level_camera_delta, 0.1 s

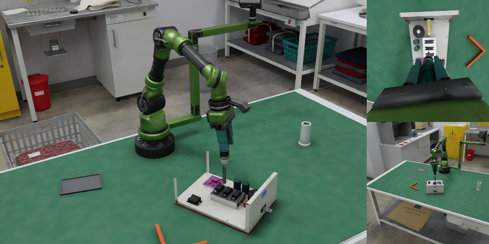R 109 675 1146, 14 99 -9, -45 -2 -89, 32. Camera 905, -2 46 89, 100 4 0

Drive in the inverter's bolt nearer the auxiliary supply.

R473491495500500500468
